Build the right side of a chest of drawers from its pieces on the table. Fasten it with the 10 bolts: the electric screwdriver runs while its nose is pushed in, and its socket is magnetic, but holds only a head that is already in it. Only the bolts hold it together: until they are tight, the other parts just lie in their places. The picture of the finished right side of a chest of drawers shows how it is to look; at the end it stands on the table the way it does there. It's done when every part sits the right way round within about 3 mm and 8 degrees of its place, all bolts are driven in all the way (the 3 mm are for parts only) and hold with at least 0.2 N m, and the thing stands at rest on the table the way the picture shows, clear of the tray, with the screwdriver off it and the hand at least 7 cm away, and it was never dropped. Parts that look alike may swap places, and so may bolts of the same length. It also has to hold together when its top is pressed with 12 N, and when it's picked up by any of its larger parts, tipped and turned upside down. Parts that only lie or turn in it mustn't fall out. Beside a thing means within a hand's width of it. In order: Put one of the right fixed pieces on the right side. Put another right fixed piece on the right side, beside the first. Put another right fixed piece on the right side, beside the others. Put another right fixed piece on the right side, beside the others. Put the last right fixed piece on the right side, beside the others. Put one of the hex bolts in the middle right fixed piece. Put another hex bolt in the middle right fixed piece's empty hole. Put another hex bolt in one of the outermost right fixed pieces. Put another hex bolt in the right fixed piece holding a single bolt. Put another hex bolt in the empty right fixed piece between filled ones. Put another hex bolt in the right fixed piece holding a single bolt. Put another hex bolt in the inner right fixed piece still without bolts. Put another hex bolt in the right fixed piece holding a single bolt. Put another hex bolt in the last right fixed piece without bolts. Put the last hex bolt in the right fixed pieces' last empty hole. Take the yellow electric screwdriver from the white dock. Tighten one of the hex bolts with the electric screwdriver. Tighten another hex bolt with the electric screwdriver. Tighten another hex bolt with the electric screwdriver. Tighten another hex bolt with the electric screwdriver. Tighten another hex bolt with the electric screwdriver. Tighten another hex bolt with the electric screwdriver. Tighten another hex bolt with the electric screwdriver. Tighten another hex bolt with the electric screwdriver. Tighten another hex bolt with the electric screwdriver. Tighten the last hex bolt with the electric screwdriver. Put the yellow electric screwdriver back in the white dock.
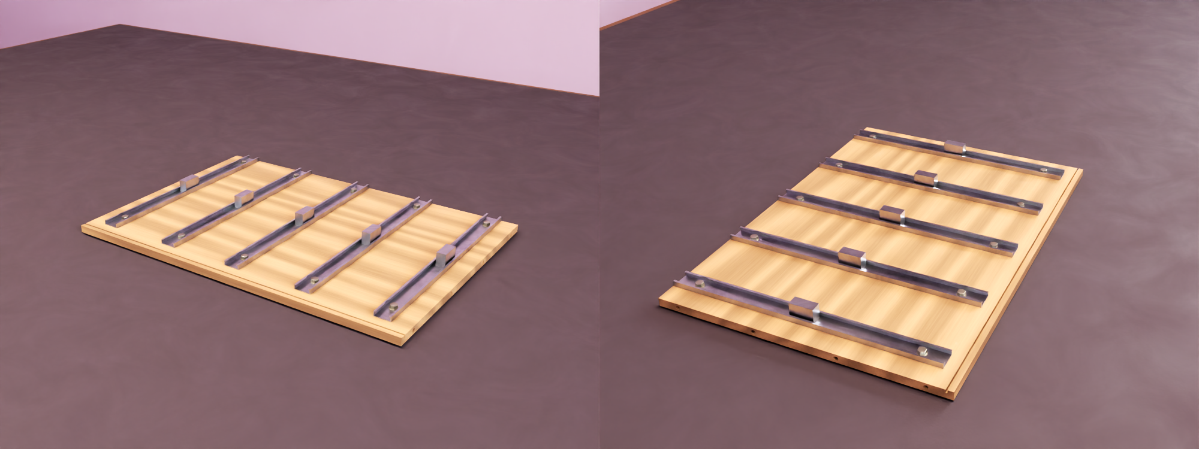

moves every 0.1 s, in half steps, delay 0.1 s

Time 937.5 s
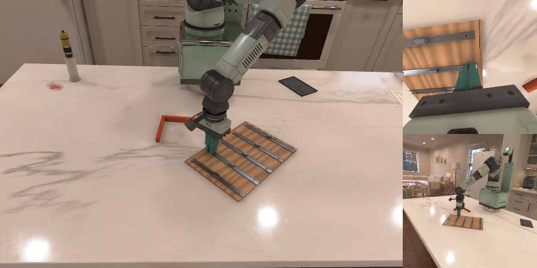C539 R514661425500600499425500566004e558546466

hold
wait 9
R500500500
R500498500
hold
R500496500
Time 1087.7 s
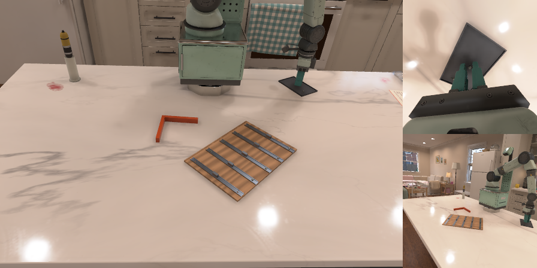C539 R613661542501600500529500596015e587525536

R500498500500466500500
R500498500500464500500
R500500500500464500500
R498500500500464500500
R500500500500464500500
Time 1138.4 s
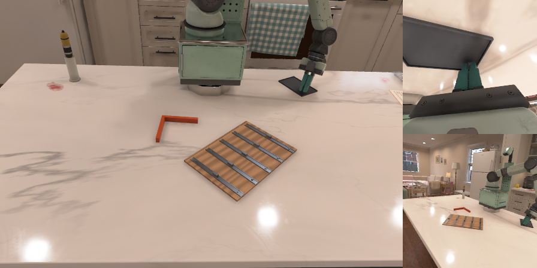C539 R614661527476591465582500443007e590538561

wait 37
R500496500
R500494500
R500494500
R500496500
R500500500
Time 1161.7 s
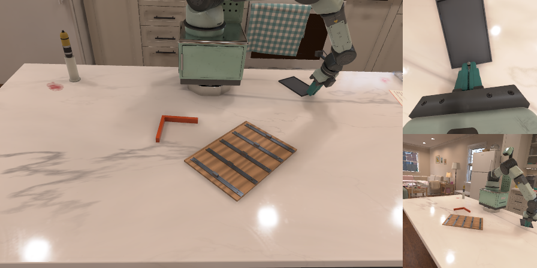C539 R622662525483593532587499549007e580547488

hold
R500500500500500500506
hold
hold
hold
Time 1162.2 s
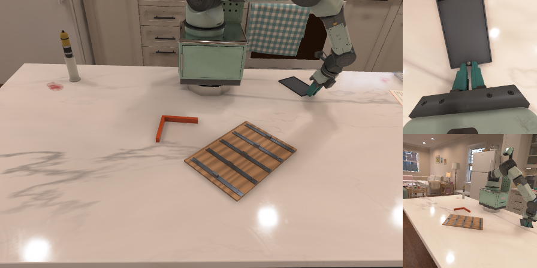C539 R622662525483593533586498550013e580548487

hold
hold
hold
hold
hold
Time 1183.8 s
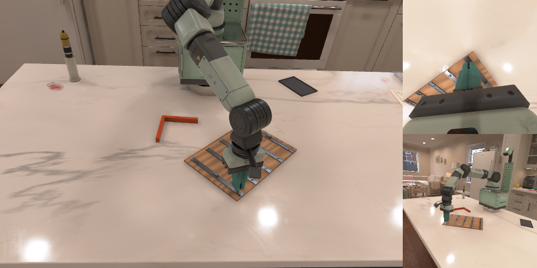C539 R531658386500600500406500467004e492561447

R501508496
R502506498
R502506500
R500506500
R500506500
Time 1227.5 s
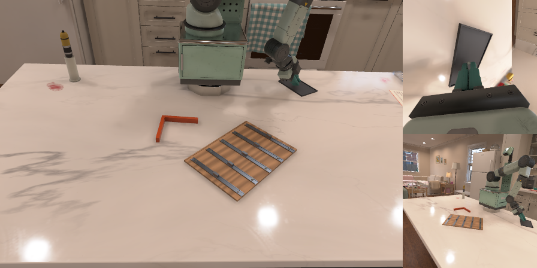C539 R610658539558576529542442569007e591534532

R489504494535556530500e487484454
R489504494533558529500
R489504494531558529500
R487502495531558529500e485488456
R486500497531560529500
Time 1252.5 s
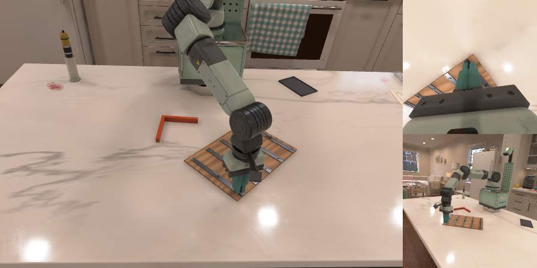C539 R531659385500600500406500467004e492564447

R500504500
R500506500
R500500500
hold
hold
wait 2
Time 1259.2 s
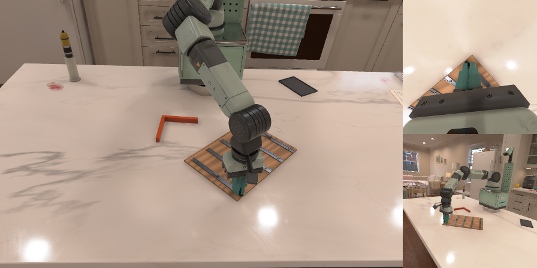C539 R531661385500600500402500479004e493565447

R500500502500592500500
R500500502500600500500
R500500500502606500500e513492499
R502500500502606500500
R502500500500604500500
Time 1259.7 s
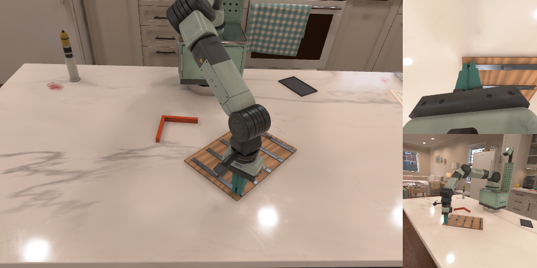C539 R531661385501600500424501565004e495562447

R502500500500604500500
R500500500500604500500
R500500500500604500500e514490501
R500500500500606500500
R500500500502604500500
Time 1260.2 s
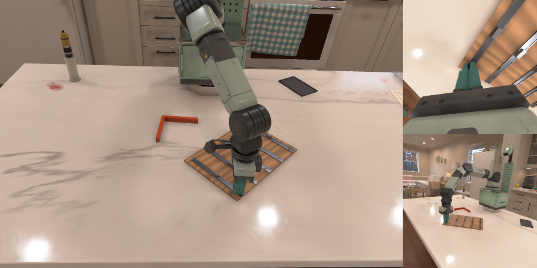C539 R531661385500600499511501599004e500558447

R502500500502606500500
R500502500500604500500
R500502500500604500500
R500502500500604500500e516492501
R502500500500604500500
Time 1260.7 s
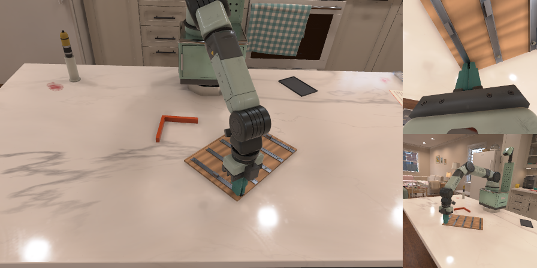C539 R531661385500600500590500544004e506555447

R502500502500604500500
R502502500500606500500
R500502500500606500500
R500500502500604500500
R500500502500604500500
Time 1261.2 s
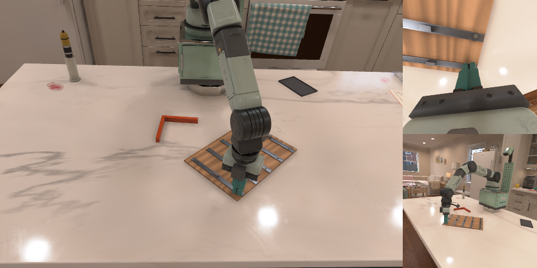C539 R531661385500600499587500450004e512553447

R500500500500606500500
R500500500500604500500e520498502
R500500500500606500500
R500500500500606500500
R500500500500606500500
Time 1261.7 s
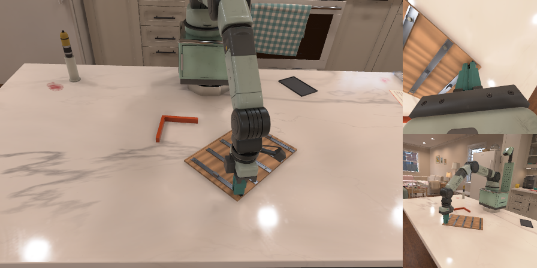C539 R531661385500600500505500400004e518552448

R500500500500604500500
R500500500500604500500
R500500500500606500500
R500500500500602500500
R500500500500594502500
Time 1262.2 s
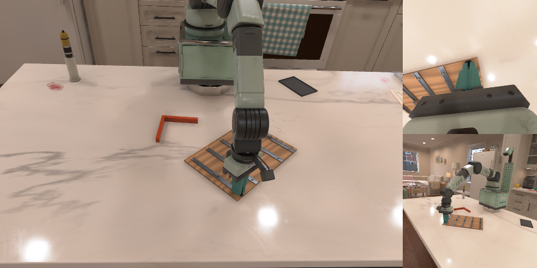C539 R531661385500600500419500441004e526552449

R500500500500556502500
hold
R500500500500502500500
hold
hold
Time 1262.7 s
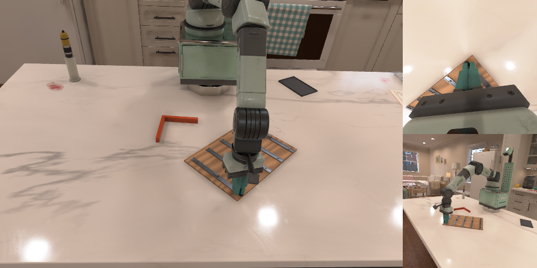C539 R531661385500600500404500473004e529553450

R500500500500500500500
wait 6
R500498500
hold
R500496500
hold
R500496498
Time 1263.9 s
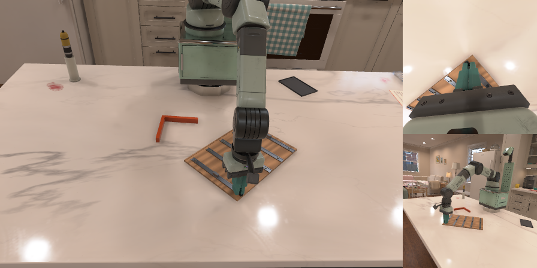C539 R531660385500600500404500473004e529553450

hold
hold
R500498500
hold
hold
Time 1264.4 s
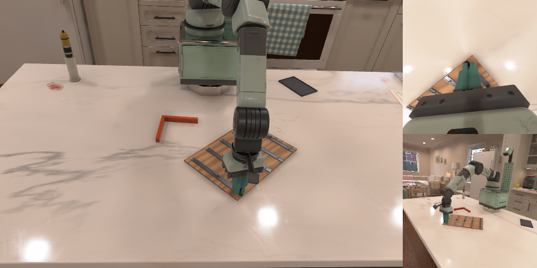C539 R531660385500600500404500473004e529553450

hold
hold
hold
hold
hold
hold
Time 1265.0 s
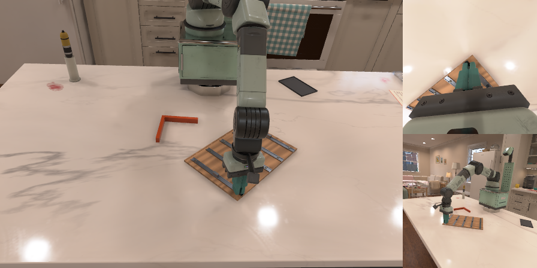C539 R531660385500600500404500472004e529552450

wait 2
R500498500500500500506
hold
R500500500
hold
R500502500500500500515
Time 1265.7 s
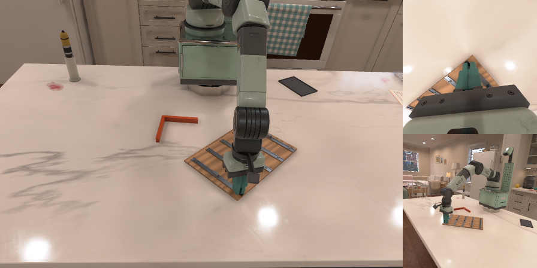C539 R531660385500600500404500472005e529552450

R500500500500500500507
R500500502500500500497
hold
hold
R502500500500500500496
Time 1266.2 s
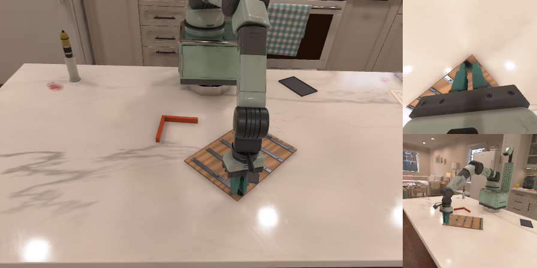C539 R531660385500600500404500472016e529552450

Re492498498
R500500500
hold
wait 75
R500494500
R498486500500500500540
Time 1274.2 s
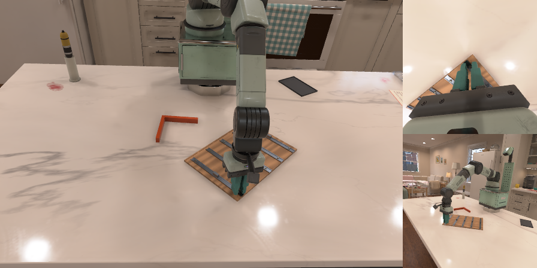C539 R531660385500600500404500472012e528552450

R493470505500500500540e505472507
R485452511500500500540
R478432518500500500537e502434519
R471422523
R468412528
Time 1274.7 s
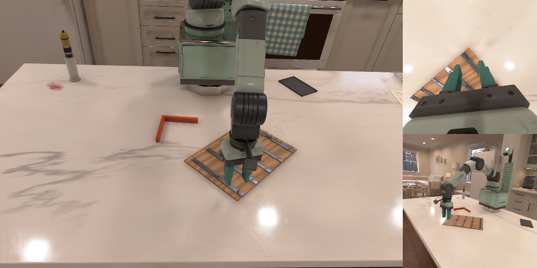C539 R528650388500600499404500473048e529542453

R463410533
R457418540
R448424546
R438430551
R436436554
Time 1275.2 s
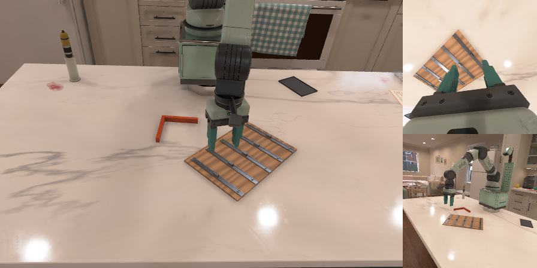C539 R517627398500600499404500473056e524519463

R433434560502498500500
R435438560
R428444563500498500500
R425450564
R425456566502498500500
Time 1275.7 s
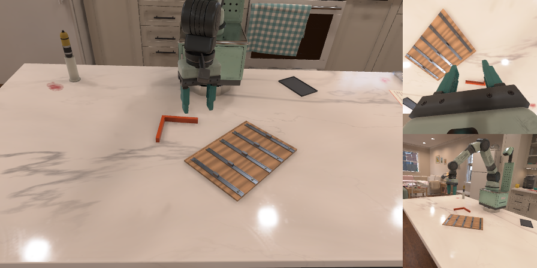C539 R499610414500600499404500471056e515501476

R427462569502498500500
R424464570502498500500
R423466568500496500500
R425476568500496500500e460472547
R427484569502496500500
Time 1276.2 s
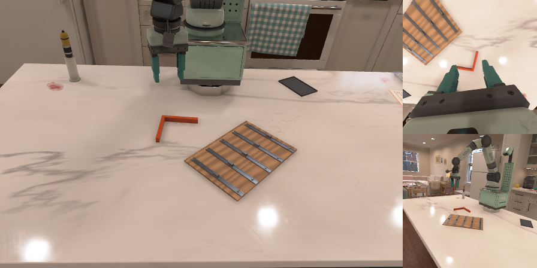C539 R479600433500600499405500469056e506490491

R427488569502496500500
R426488571502496500500
R421488574500496500500
R418490573500496500500
R418494573500494500500
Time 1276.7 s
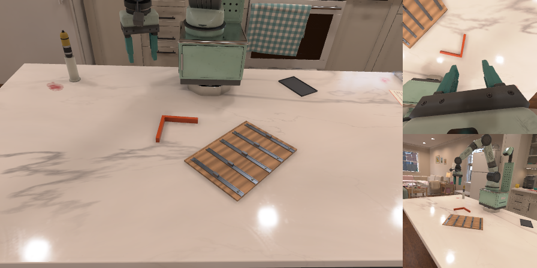C539 R458596452500600499406500465056e497485502

R416498572500494500500
R418504571502494500500
R416506572502494502500
R420508573500494502500
R421506576500494500500
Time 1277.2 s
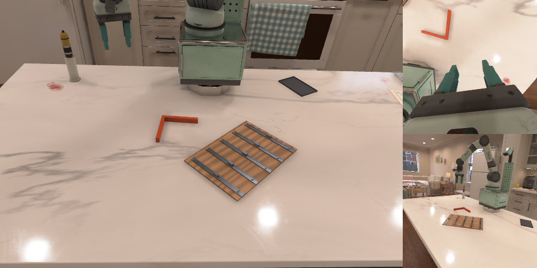C539 R436596472500600500408500460056e488484507

R421506576502492500500
R422508572502492500500e451512510
R422508570500492500500
R426508571500492500500
R428508571500492502500
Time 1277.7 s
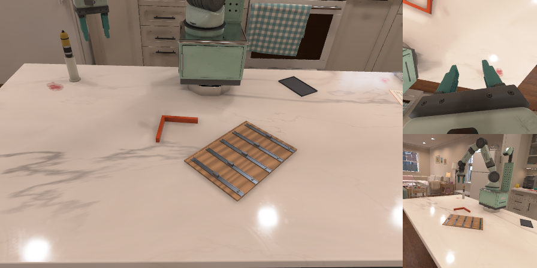C539 R415598493500600500411500454056e475487510

R426506572500492502500
R422506572500492500500
R418508573500492500500
R423508574500492500500
R425508578502490500500
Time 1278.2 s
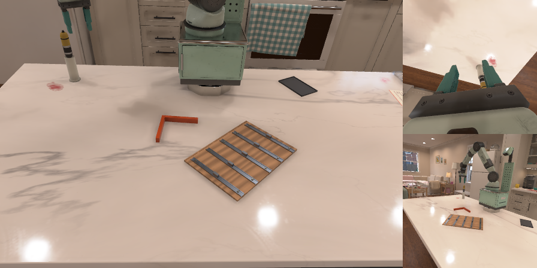C539 R394600512500600499415500447056e460493513

R425508574502490502500
R421506574500490502500
R427504567500490500500
R439504557500492500500
R457504540500494502500
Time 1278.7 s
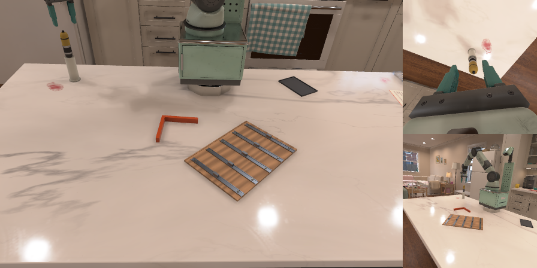C539 R374601533500600500421500439056e444503521

R472504527
R487502512
R497500505
hold
hold
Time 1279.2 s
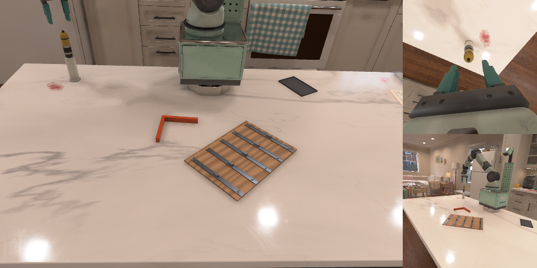C539 R367602539500600500423499437056e439507525

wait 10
R500502500
R502506498
R504510499
R502516498
R502522500
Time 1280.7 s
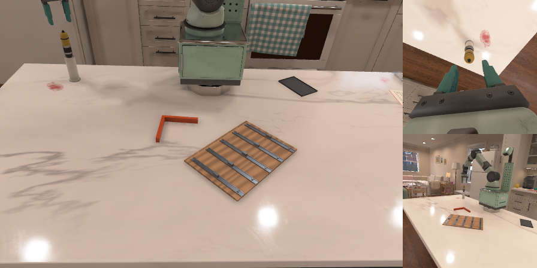C539 R368603539499600500422499437056e439507525

R502530500
R502536500
R502544500
R502550500
R500554500
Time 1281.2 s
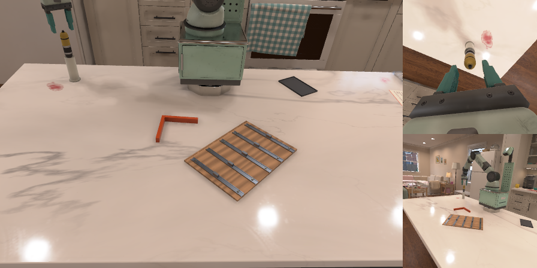C539 R368612539500600500423499437056e436511525

R500556500
R500550500
R500544498
R500530498
R502522500
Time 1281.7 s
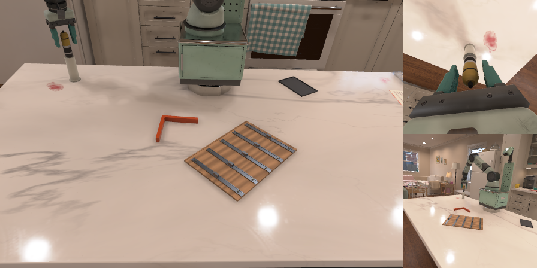C539 R368626539499600500422499437056e431517524

R502514502
R500508500
hold
hold
R500500500500498500460
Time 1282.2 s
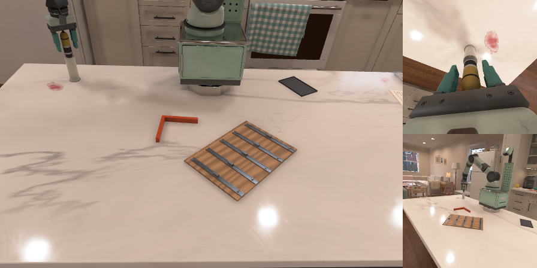C539 R368629539499600500422499437056e430519524

R500500500500498500460
R500500500500500500460
R500500500500500500461
hold
hold
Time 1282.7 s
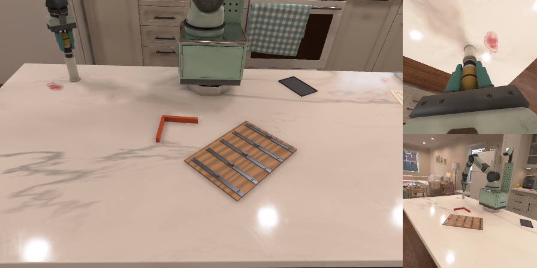C539 R368629539499600500423499436031e430519525

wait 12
R502496500
R504488501
R502472500
R500460502
R496446499
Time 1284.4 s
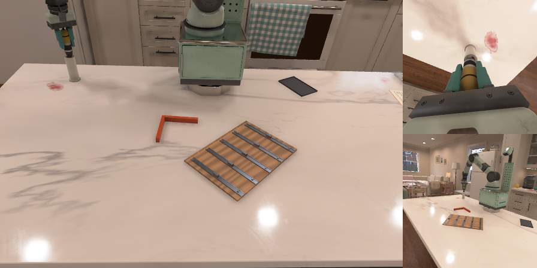C539 R369626539500600500423499436031e431517524

R496438497
R496432497
R500434500
R500432500
R498434498
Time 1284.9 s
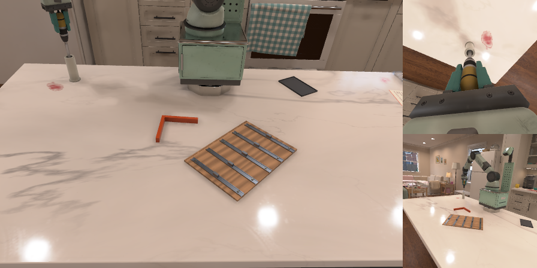C539 R368609539499600500423499436031e437510524

R508444489500494500500
R522456480500484500500
R538476465500474498500
R552490447500464498500e540464492
R562504435500458500500
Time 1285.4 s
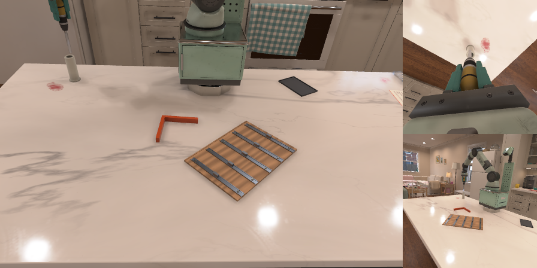C539 R373598534500600500431499428031e445502523

R572510429500456500500
R577514426500454500500
R577514426500454500500
R576512430500456500500
R575510432500458498500
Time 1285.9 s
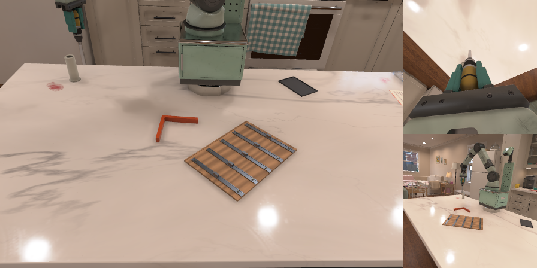C539 R393601513499600500470500405031e457493519

R575512432500460498500
R574512429500464500500
R575512426500466500500
R577514426498466500500
R574514429498468498500
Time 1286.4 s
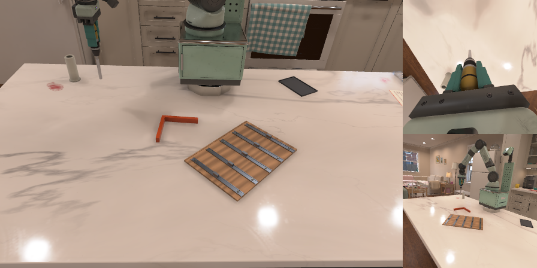C539 R414605494499600500505500400031e468489515

R572512429500468498500
R567512432500470500500
R571516433500472500500
R575514434500474500500
R577510432500474500500
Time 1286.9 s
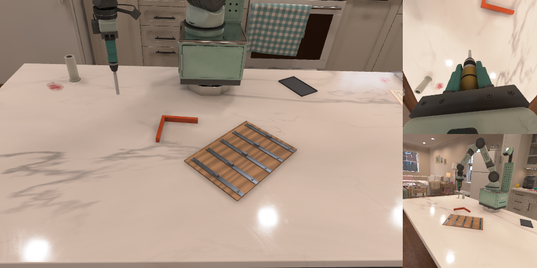C539 R433609475500600500533500406031e474488508

R575510434500476500500
R575514434500478498500
R573516433498480498500
R573518431498482500500
R575518432500484500500
